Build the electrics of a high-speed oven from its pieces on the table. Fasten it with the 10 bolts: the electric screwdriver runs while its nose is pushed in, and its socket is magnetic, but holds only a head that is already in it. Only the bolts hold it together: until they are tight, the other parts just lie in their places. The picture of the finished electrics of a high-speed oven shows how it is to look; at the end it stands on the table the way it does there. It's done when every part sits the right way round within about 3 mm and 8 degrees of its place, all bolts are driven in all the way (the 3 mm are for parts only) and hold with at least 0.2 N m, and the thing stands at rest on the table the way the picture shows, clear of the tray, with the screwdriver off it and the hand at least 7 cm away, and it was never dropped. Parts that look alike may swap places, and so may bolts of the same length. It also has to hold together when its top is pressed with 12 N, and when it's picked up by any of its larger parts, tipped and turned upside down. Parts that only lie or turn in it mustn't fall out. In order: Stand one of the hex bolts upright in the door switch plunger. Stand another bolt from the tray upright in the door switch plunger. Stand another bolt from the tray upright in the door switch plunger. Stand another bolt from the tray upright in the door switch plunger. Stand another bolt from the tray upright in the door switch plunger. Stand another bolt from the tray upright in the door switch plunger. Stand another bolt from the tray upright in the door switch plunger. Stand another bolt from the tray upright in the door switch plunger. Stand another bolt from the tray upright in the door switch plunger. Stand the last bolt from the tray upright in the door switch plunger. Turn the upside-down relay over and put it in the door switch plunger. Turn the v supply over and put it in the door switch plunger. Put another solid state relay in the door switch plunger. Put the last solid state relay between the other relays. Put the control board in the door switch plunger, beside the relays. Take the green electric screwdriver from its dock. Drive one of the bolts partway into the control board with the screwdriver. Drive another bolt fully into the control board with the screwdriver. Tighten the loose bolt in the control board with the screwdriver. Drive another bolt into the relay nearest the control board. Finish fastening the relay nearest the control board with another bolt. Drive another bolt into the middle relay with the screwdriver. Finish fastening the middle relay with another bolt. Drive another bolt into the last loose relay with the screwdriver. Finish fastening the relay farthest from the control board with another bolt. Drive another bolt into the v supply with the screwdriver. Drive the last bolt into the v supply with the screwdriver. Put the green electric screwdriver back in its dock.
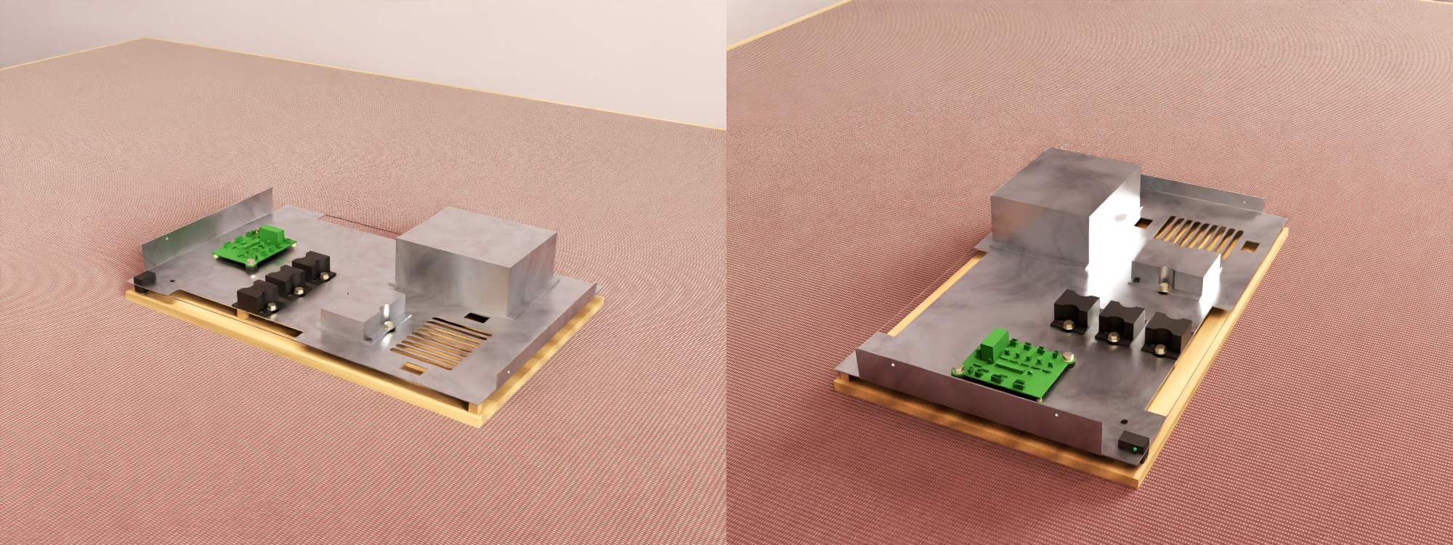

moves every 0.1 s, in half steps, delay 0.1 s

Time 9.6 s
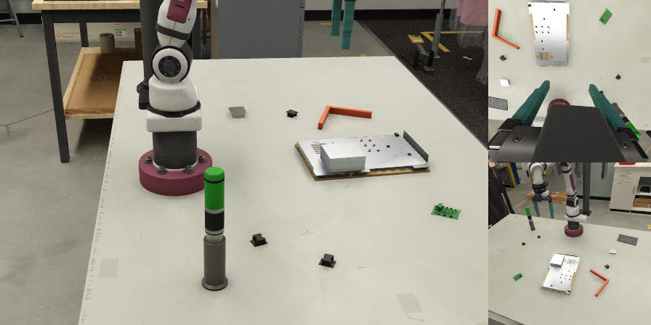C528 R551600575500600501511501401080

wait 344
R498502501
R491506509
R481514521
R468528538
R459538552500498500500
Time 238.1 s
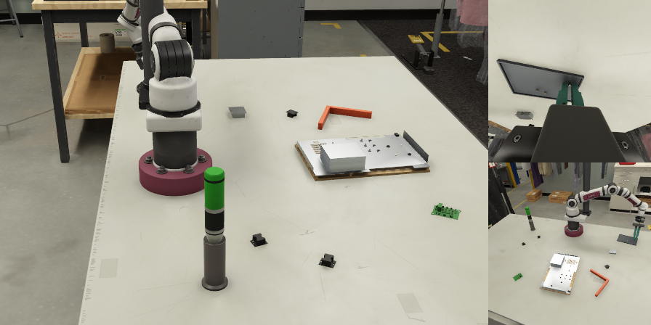C528 R446683705542591504491500600006

hold
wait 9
R502500499
R502496499
R504488498
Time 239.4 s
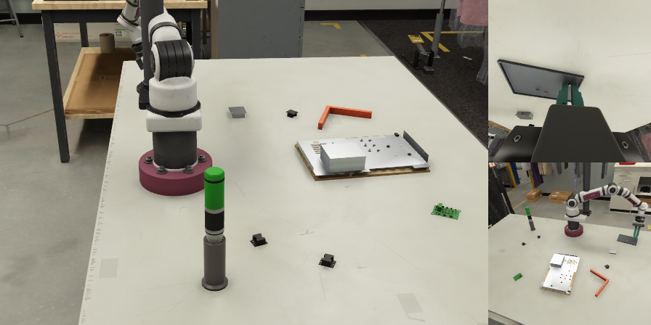C528 R446682705542591504491500600006

R506476495
R513472487499504498500
R528474475499512498500
R539480467498522496500
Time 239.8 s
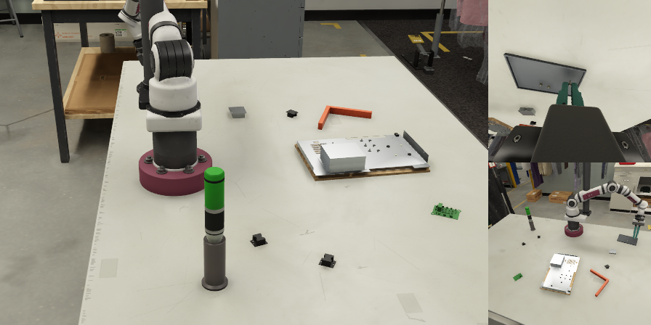C528 R449678702542591503493500600006

R544484462496530496500
R545488460496536496500
R544490458495538494500
R543490456495538494500
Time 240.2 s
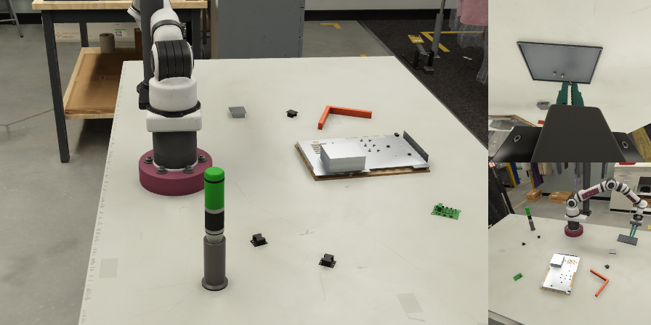C528 R458674694544589491516502599006

R543490456495538494500
R546492457495538494500
R546494459495538494500
R546494459494538496500
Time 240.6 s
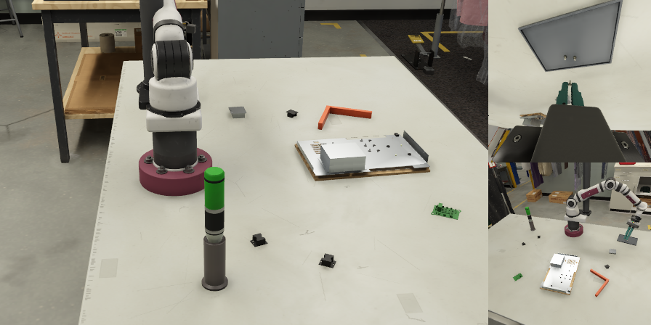C528 R467673685543587476543504590006

R545492460494538496500
R546492461493538495500
R547494461493538495500
R547496461494538496500
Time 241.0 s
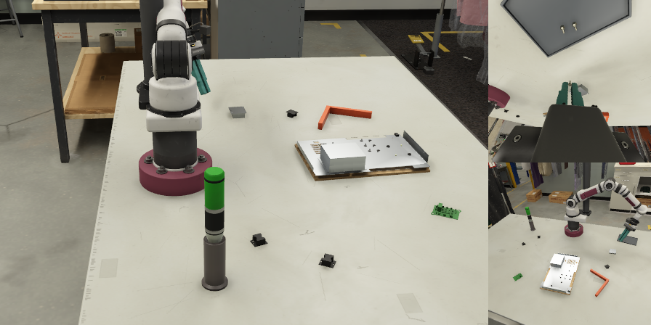C528 R479671676535585459569506572006

R546498461494538496500
R546500461494538496500
R546498463493536495500
R549498464493536495500
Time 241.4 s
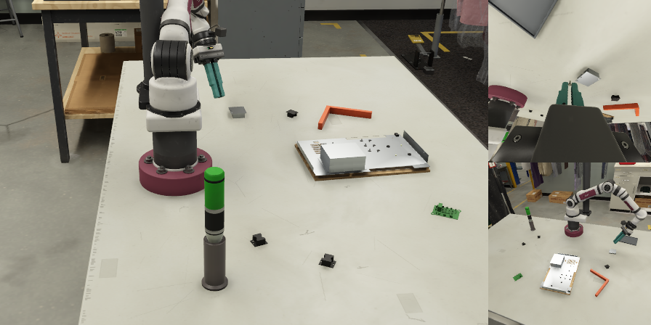C528 R487671668525582449585507552006

R549498464494536496500
R548498462495536498500
R549498464494536496500
R549498464492536497500
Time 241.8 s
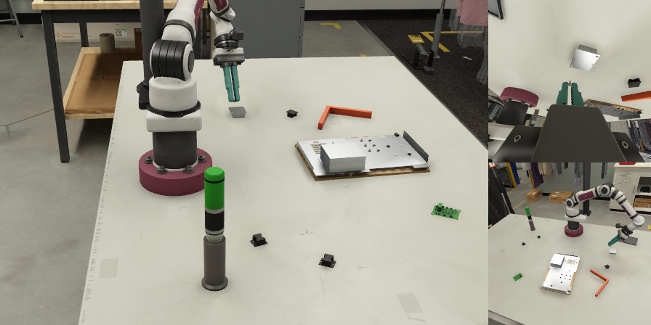C528 R498670660511580440596507526006

R548500467493538499500
R550502466493538499500
R551500463494536496500
R549500460494534496500
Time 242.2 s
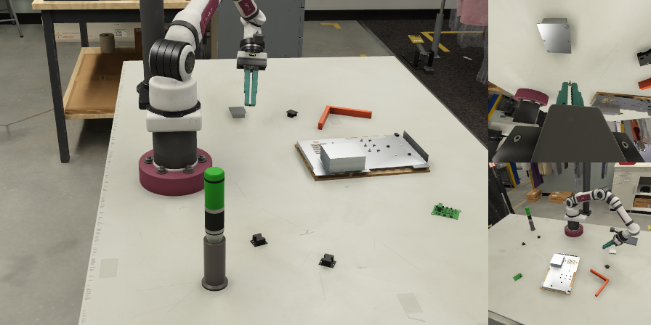C528 R509670653493576436600507498006

R546500459493536499500
R546502457493536499500
R544502458493536499500
R543500456493536499500
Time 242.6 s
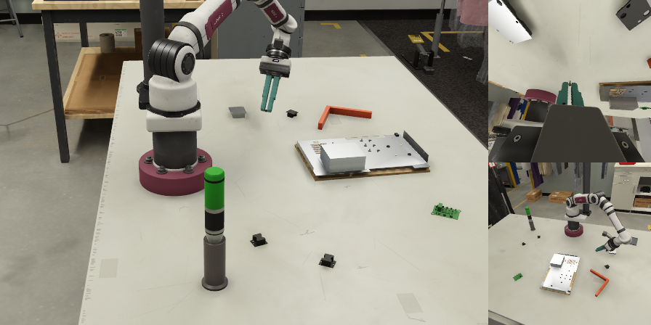C528 R519670644476573436595505470006

R540502455494536501500
R540502455494536501500
R540504455493536499500
R538504456493536499500
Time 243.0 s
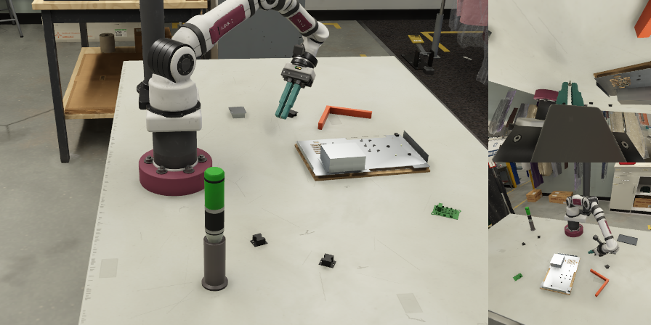C528 R528671634458570442583504444006

R538504454494536501500
R538504450494534501500
R538506445496528500500
R538508445496520500500
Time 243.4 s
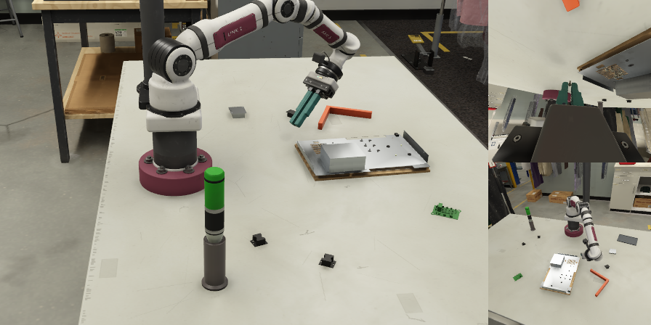C528 R537671624443567453565501424006

R537510448498512501500
R529514456
R521516470
R513516482
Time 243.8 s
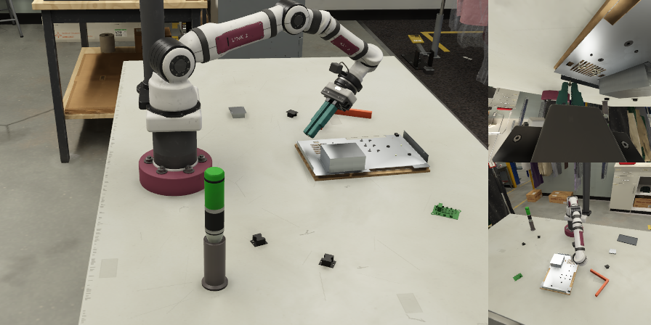C528 R544674613439567457559501419006

R509512491
R504508496
R502504499
hold
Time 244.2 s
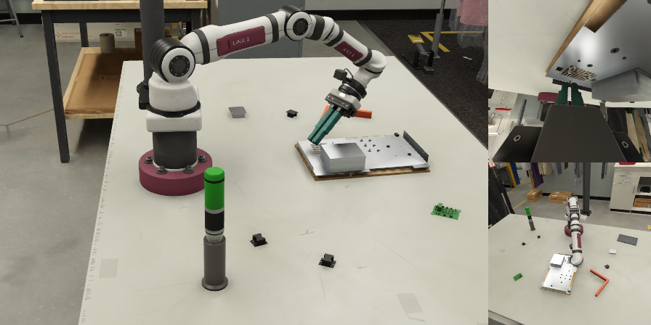C528 R545676611440567456559501419006

hold
hold
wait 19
R502502504
R504504504
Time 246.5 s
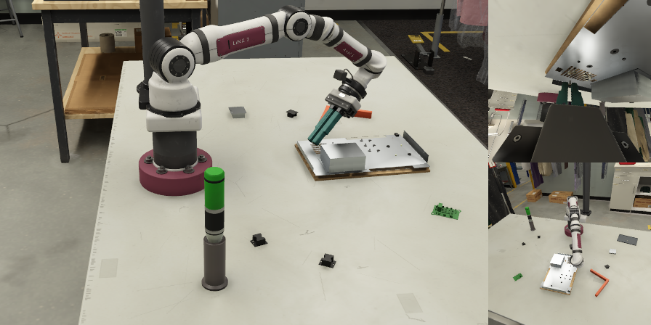C528 R545677612440567456559501420006

R504506504
R506506504499500498500
R507506505
R507506505
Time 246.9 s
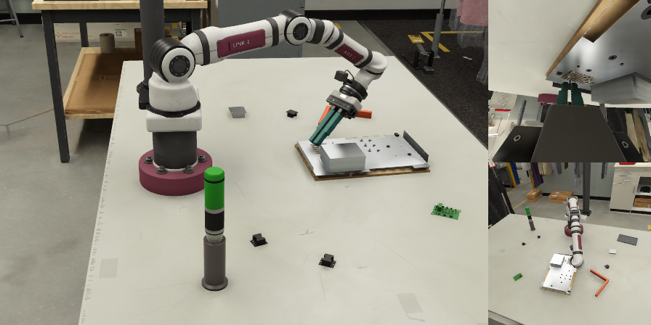C528 R547678613440567456559500420006

R505504502
R503502501
hold
hold
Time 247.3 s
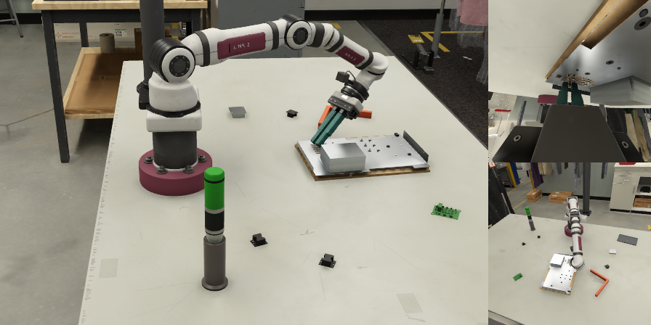C528 R547678613440567456559500420006

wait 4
R502500499
hold
R500500500498500501500
hold
hold
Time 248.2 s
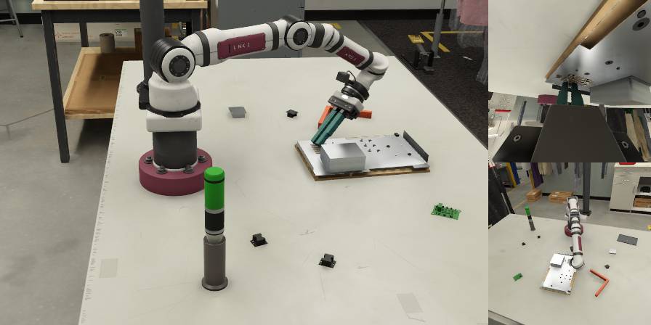C528 R547678613440567456559500419006

hold
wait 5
R499500498
hold
hold
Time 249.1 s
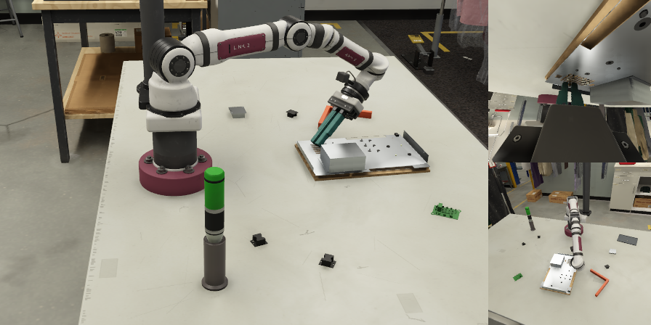C528 R547678613440566455559500420006

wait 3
R501502502
R503502501
R504504503
R504504503
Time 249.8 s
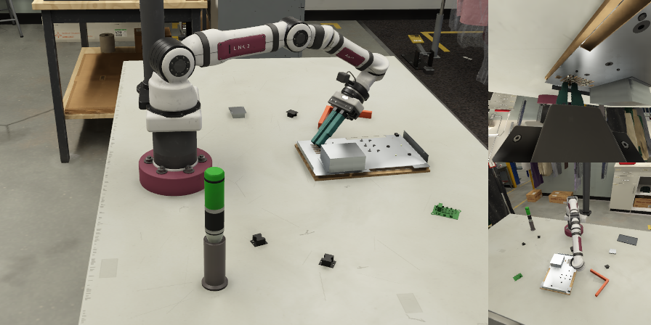C528 R548679613440566455559500420006

hold
R501502502
hold
hold
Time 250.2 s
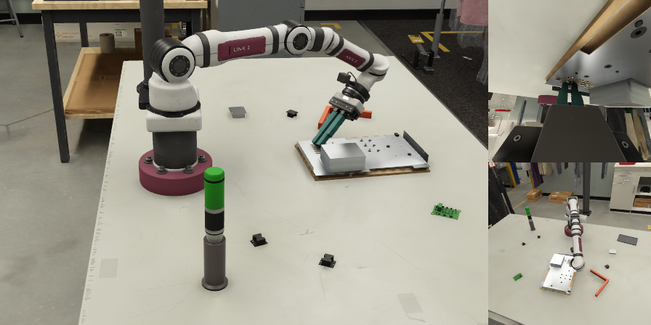C528 R548679613440566455559500420006

hold
hold
hold
R501502502502500499506
hold
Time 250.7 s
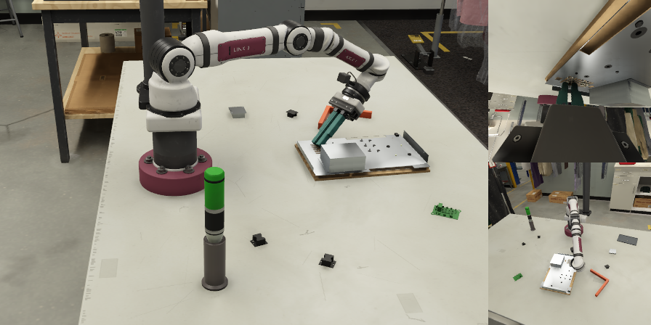C528 R548679613440566455559500420006

hold
hold
hold
hold
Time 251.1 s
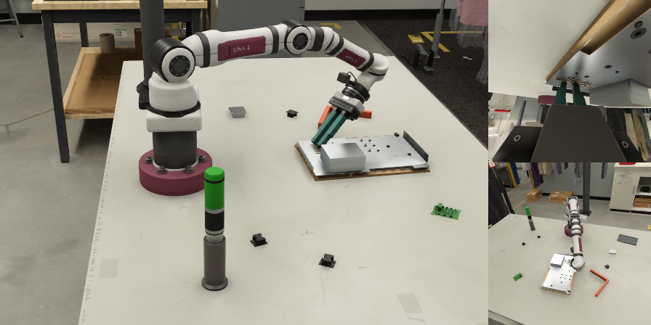C528 R548679614440567456559500420012

hold
hold
hold
hold
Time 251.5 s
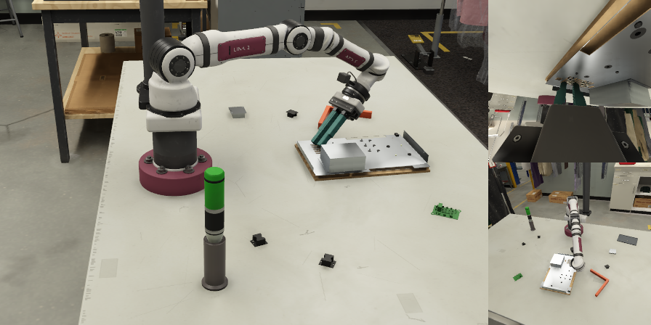C528 R548679614440567456559500420012

hold
hold
hold
hold
